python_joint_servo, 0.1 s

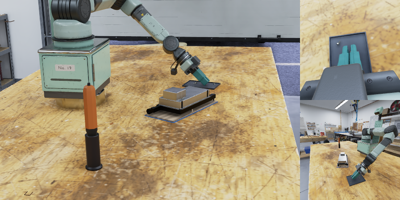R joints -82 84 -48 96 55 1 32, 481 288 23, 71 -14 -69, -20 -98 0, 6. Camera 637 -1728 570, -19 94 -30, 98 19 -2
arm.servo_j([-1.425, 1.460, -0.831, 1.676, 0.963, 0.019, 0.566])
arm.gripper.move(0.006)

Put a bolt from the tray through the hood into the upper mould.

arm.servo_j([-1.423, 1.450, -0.829, 1.684, 0.958, 0.016, 0.561])
arm.gripper.move(0.004)
